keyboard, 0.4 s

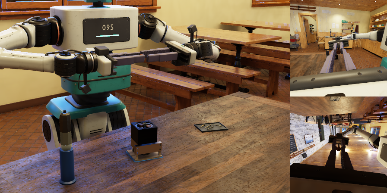R -17 233 1240, 83 0 56, -55 -18 82, 16. L 10 233 1259, -83 0 -56, -55 -17 82, 30. Base. Camera 1311, 1 29 96, 100 -2 0

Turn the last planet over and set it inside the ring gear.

R> x16 L> a4 s3 x30
